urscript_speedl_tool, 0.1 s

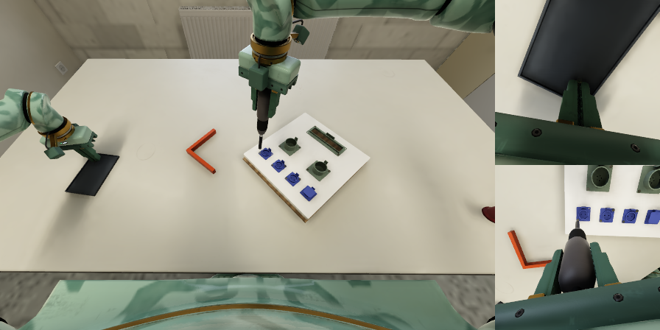R 40 294 344, 0 100 0, 82 0 -57, 34. L -517 499 342, 0 100 1, -99 0 -16, 3. Base. Head 0 58. Camera 514, 0 85 53, 100 0 0

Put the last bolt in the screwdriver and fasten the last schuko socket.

speedl(in_tool([0.000, 0.000, 0.000, 0.00, 0.00, 0.00]), a=5) # right
rq_move(255) # right
speedl(in_tool([0.000, 0.000, 0.000, 0.00, 0.00, 0.00]), a=5) # left
rq_move(240) # left
set_base([0.000, 0.000, 0.00])
set_head([0.00, 0.00])
